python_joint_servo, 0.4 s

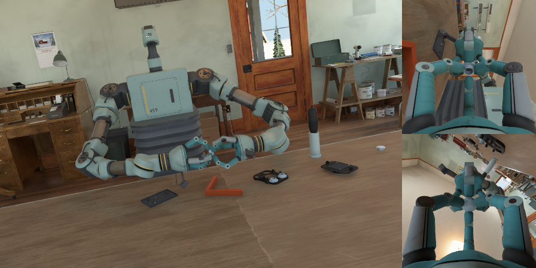R joints 50 19 -65 86 -56 40 -1, 500 142 899, 0 100 0, -100 0 0, 22, tips 0 -18 132, 17 10 132, -17 9 132. L joints 45 49 -55 83 -47 75 -86, 499 143 899, 0 -100 0, 50 0 87, 23, tips 0 19 133, 17 -10 132, -17 -10 132. Torso joints 285. Base. Camera 1582 12 1247, -97 9 -24, 13 98 -15
right.servo_j([0.879, 0.339, -1.128, 1.497, -0.978, 0.693, -0.014])
right.gripper.move(0.022)
right.move_thumb(0.000, -0.018, 0.132)
right.move_index(0.017, 0.010, 0.132)
right.move_middle(-0.017, 0.009, 0.132)
left.servo_j([0.788, 0.853, -0.956, 1.447, -0.812, 1.315, -1.508])
left.gripper.move(0.023)
left.move_thumb(0.000, 0.019, 0.133)
left.move_index(0.017, -0.010, 0.132)
left.move_middle(-0.017, -0.010, 0.132)
torso.move(0.285)
base.move(0.000, 0.000, 0.000)

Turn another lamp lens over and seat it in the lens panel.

right.gripper.move(0.007)
right.move_thumb(0.000, -0.017, 0.131)
right.move_index(0.013, 0.007, 0.129)
right.move_middle(-0.014, 0.007, 0.130)
left.servo_j([0.786, 0.849, -0.955, 1.450, -0.811, 1.305, -1.504])
left.move_index(0.017, -0.010, 0.133)
